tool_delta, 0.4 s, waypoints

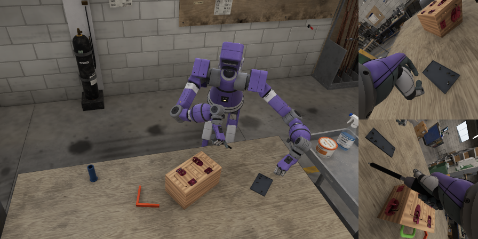R 240 1164 1138, -41 89 -21, 51 3 -86, 0, tips 65 96 78, 21 30 72, 6 27 61, -11 24 57. L 631 1257 1026, 0 100 0, 81 0 59, 7, tips 18 -31 107, 18 -62 108, 7 -44 74, -10 -41 66. Base. Camera 1386, 2 64 77, 100 -3 0

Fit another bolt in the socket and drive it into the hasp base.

R426512465482476470500t500499502i501500495m500503498r500503494 L497501499500499501501t500500500i500500500m500500500r500500500 B500500500
